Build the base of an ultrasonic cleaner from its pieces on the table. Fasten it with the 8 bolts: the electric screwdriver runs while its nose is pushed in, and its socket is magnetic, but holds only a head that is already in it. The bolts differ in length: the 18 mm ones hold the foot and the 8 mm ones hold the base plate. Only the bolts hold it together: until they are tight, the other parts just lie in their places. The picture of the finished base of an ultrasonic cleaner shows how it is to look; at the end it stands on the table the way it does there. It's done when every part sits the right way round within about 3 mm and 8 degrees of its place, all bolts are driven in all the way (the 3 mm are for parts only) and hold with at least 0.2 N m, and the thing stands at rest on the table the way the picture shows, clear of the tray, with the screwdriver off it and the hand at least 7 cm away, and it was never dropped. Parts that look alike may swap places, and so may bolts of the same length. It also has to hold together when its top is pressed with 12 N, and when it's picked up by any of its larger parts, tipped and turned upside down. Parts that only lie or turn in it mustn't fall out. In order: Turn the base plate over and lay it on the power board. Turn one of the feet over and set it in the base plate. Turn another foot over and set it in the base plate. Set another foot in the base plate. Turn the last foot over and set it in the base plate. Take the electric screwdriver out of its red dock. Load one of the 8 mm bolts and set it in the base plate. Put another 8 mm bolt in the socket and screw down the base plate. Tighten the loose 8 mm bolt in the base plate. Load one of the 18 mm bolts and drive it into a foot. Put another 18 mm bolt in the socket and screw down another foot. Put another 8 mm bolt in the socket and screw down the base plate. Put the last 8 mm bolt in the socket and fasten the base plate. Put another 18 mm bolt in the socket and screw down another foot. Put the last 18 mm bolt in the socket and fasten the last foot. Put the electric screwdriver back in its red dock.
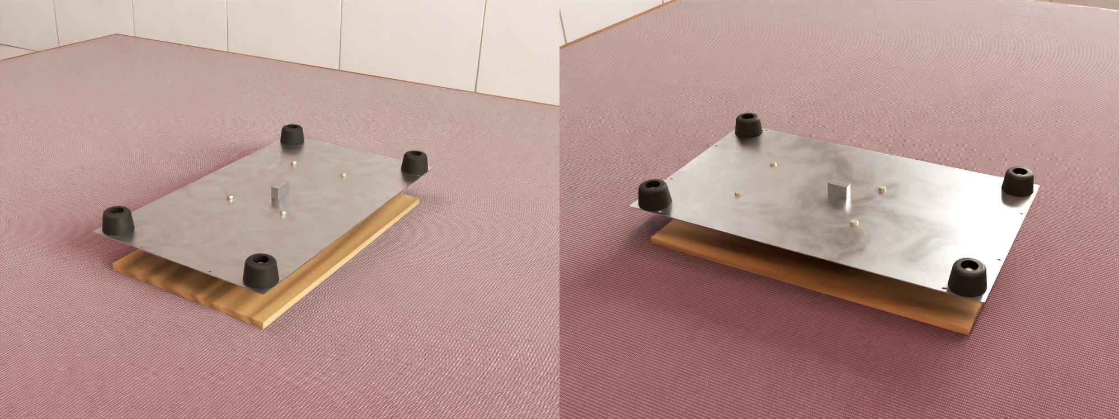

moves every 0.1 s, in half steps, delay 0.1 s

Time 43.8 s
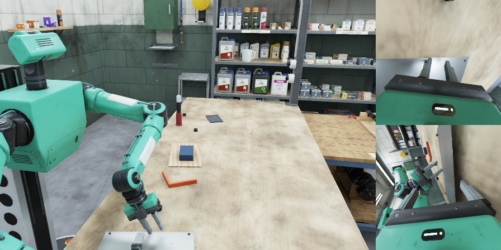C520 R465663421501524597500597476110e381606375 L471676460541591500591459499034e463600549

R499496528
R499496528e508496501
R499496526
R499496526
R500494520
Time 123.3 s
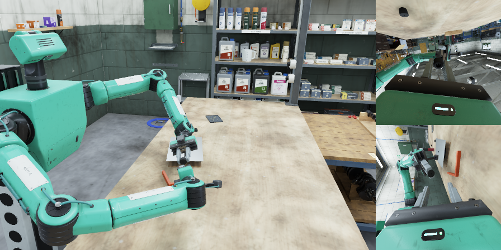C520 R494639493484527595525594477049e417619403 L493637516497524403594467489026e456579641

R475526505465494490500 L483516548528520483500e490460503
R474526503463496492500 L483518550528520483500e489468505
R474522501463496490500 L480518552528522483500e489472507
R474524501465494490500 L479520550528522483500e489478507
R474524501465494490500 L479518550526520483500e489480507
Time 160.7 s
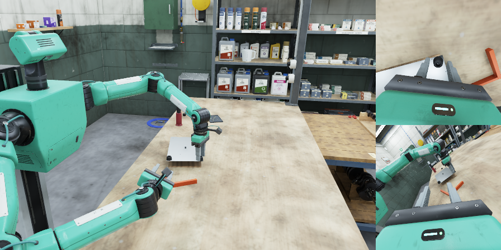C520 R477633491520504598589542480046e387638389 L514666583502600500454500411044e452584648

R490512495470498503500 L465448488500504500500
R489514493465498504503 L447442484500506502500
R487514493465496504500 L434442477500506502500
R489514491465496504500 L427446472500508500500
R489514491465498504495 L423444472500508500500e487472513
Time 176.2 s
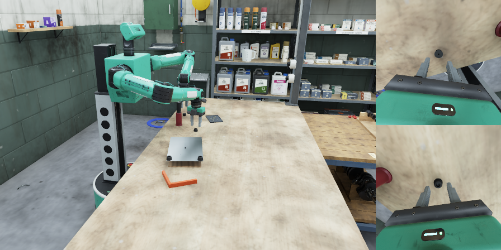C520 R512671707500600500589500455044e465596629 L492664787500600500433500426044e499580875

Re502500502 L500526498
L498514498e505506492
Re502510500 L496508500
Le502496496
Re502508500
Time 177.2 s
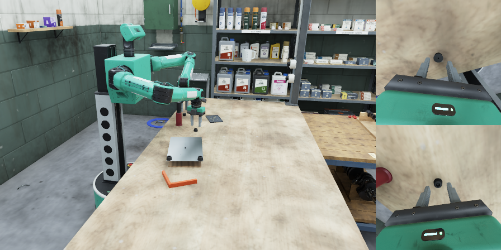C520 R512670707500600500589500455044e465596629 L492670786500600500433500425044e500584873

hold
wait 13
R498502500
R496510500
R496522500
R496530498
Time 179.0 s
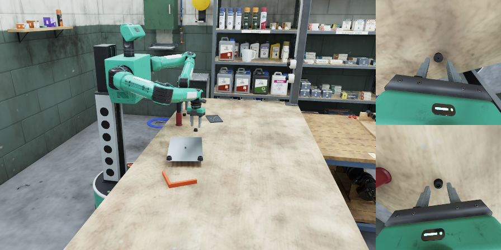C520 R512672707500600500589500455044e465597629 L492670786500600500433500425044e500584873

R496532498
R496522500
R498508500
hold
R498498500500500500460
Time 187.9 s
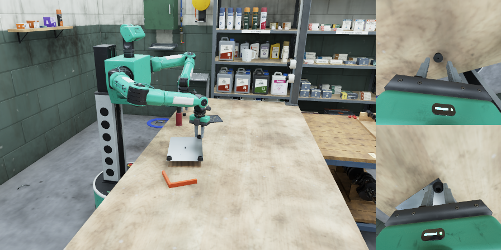C520 R515667651500600500589500455026e436592607 L492670786500600500433500425044e500584873

R500500504
R498500502
hold
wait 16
R498500500
hold
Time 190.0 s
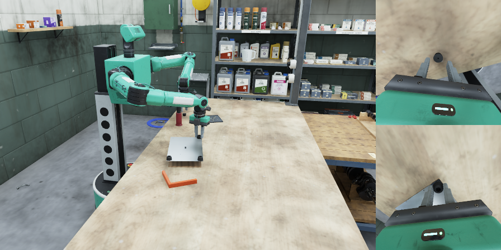C520 R515668652500600500589500455026e436592607 L492670786500600500433500425044e500584873

hold
hold
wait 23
R498498502500500500519 L500504500
L502516500
L502526500
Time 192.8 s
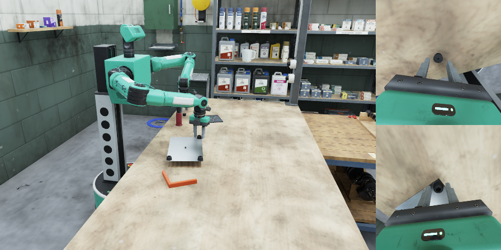C520 R515668652500600500589500455045e436592607 L492671786500600500433500425044e500584873

L500530502
L498526502
L498518500
L496508500
hold
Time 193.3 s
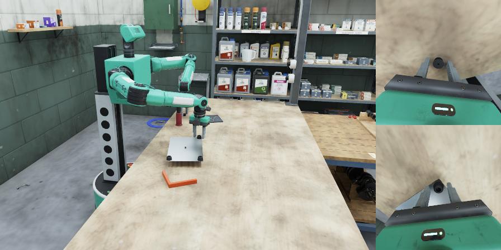C520 R515668652500600500589500455045e436592607 L492677786500600500433500425044e501589872

L498498502
L500500502500500500460
L500500502500500500460
L498498500500500500464
L498498500
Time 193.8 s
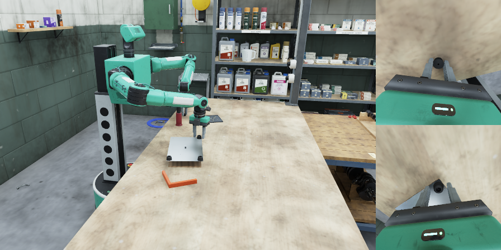C520 R515668652500600500589500455045e436592607 L492678786500600500433500425027e501589872

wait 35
R500496500 L498496502
R498490500 L498492500
R498480504 L500482498
R499468508502500498500 L502472496498500500500
R502462516508498497500 L505464492494498503500
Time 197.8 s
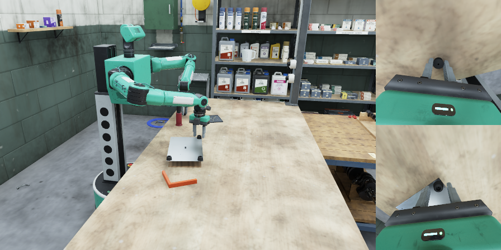C520 R515666652500600500589500455045e436591607 L492676786500600500433500425027e501588872

R503462528515496494500 L508460483487496507500e488482515
R504468541521494490500e488500495 L513462473479496508500
R507476549528494487500 L518468466473496511500
R510478557532492485505 L520470460468494513500
R508484559534492485500 L521476456466494513500
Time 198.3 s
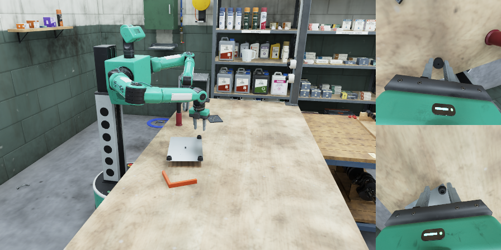C520 R517657660507599515591500459045e433591606 L495666780494599485436485425027e498584877

R508478559534492483497 L523472454466494513500
R506478557534492483500 L523472454466494513500
R506480559534492483500 L523472454465494512500
R506478557534492485500 L523472456464494514500
R506476559534492485500e496518500 L523470456466494515500
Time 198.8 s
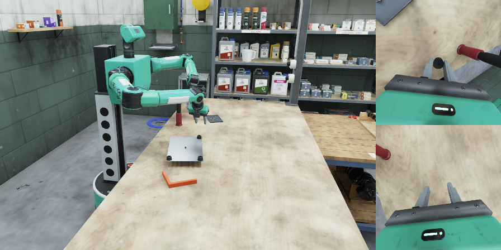C520 R519653676518587545594499465047e429596604 L502659768484588456444455431027e495590881

R506474559534492483500 L523468456466494513500
R504474559534492483500 L523468456466492513500
R504474557534492485500 L523468456465492512500
R504472557534492485500 L523468458465494512500
R504472557534492483500 L524466460466494515500
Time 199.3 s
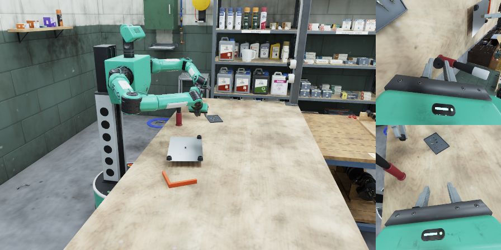C520 R521646691524566571596496472047e428602604 L508651756478568430455429446027e494598882

R502474557534492483500 L524466462466494515500
R502474557534492485500 L522466462466494513500
R502474557534492485500 L522468460466494513500
R502474555534494483500 L523468458466494513500
R502474557534492483500 L525470458465492512500
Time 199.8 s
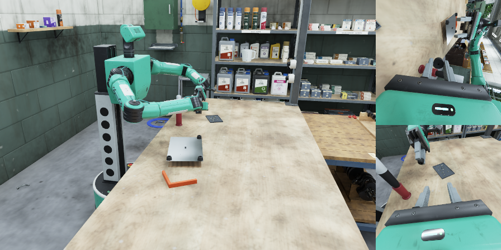C520 R522639707525538589597490477047e430614607 L515643745476540412467411469027e494611879

R504474555534492485500e519562532 L525468458465492512500
R504476555532492485500 L526468461466494513500
R505480551528494487500 L522470466470494513500
R503484551521496490500 L515476473477496510500
R503488549513498493500 L510482483483496506500
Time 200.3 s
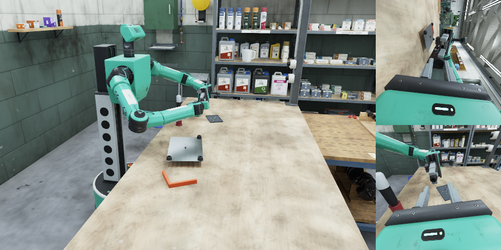C520 R523634721521507597597484480047e434631615 L523635734478509403479402496027e493628871

R503492547506498497500 L505488490
R506494539 L502494498496498502500
R505496529
R502498520
R499498512 L496498500
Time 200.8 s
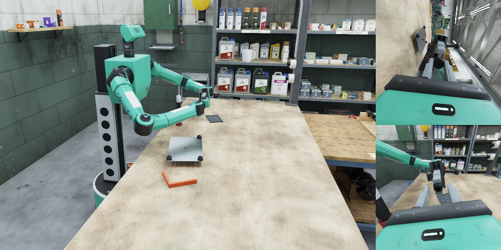C520 R525632732520500598596482480047e440636622 L525632732480500402483402504027e492633868

hold
R498498502
R498498500500500500460
R498498500500500500460
R498498500500500500460
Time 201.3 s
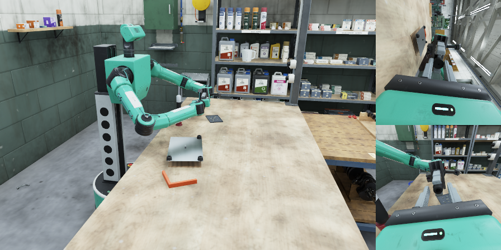C520 R525632733520500598596482480030e440636622 L524632732480500402483402504027e492633868

hold
hold
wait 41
L498498502500502500519
hold
hold
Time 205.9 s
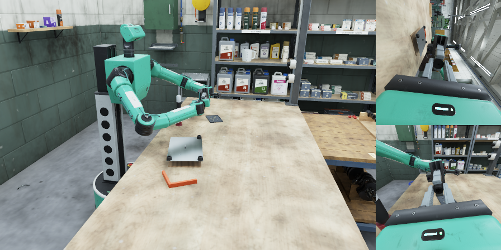C520 R525632733520500598596482480026e440636622 L524632732479500402483402504041e492633868

L498498500
hold
R496498498 L500498504
R495498491 L501496510
R492502479498500500500 L504498521502500498500
R487506468494500501500 L505502529
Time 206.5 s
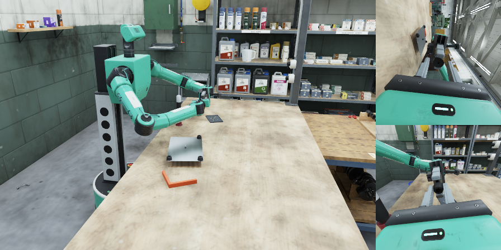C520 R525632732520500598596482480026e440636622 L525632733479500402483402504046e492633869

R478510457486500503500 L509506533509502495500
R469514450479500504500e472448457 L509512531515506492500
R464516446473500505500 L509518527520508486500
R464520444467500507500 L508526521524510484540
R464520446465500508500 L510526519528512483540e524450497
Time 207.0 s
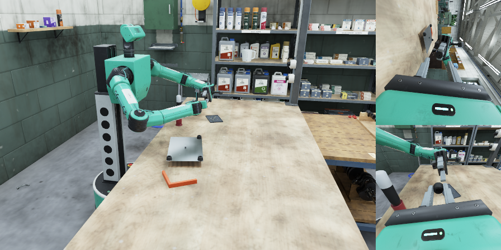C520 R519635721521515597597482482026e432626612 L527635740476511403476403495046e492627873

R463520448465500508500 L512528521528512481540
R463522450465498506500 L510528521528512481535
R461524448465498506500 L510528519530512483500
R462522446465500508500 L508528515530512483500
R464522444465500508500 L510528517528512481500
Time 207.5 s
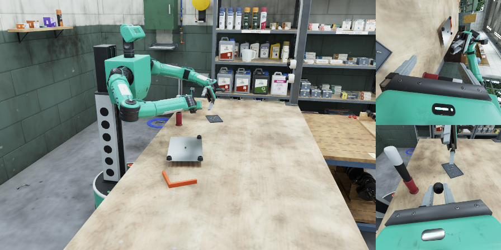C520 R510642706518546587598484488026e424610604 L530643746470539413460412474110e497615872

R462520444465500508500 L514528522528510481500
R460518443467500509500 L514528524528510481500
R460518441465498508500 L512528521530512481500
R462520444465498506500e481472492 L510526521530512483500
R464522444465500506500 L512524523528512483500e516464478
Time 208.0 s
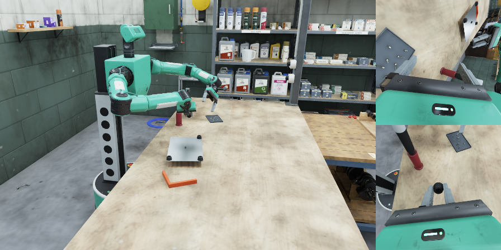C520 R499648689513575565599488493026e414600599 L534652751471568433441432457110e503605868

R464522444465500508500e484482496 L513524526528512481500
R464520442465500508500 L514522524528512481500
R462524440465500508500 L513528526530510481500
R462518442465500506500 L516522524528510481500
R462516446465500508500 L514522524528512483500
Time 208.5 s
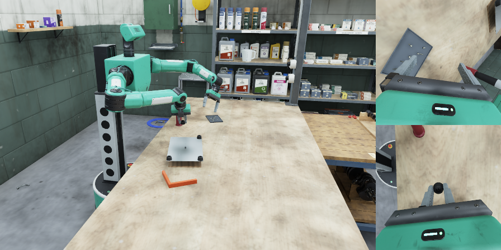C520 R489655673508592538600493496026e408596598 L538659758478587456426456449110e506596862

R462514444465500508500 L513522526528512483500
R462516444465500508500 L516522524528512481500
R462520446469500507500 L516522524530512481500
R465520450473500505500 L514520524528510481500
R472522463479498504500 L516518522526510483500
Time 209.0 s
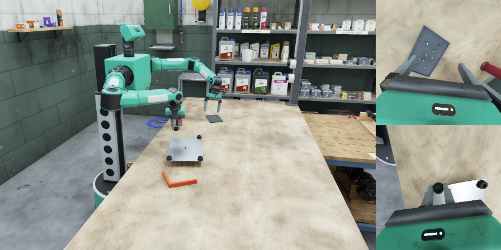C520 R479660657502600509600498497026e403595597 L543665764490598483415483450110e510591855

R482526478485498504500 L514514520524510484500
R491526489492500503500 L510512515517506490500
R496524498 L507508511511504493500
R498516502
R500510504 L500498504502500498500
